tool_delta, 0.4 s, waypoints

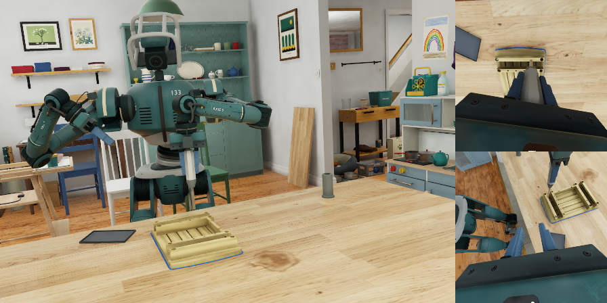R -403 153 1327, 70 71 8, 20 -8 -98, 32. L -139 257 1259, 0 100 0, 99 0 12, 30. Base. Camera 447, -1 16 99, 100 8 0

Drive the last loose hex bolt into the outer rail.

R500500500 L482422497500500500471 B500500500
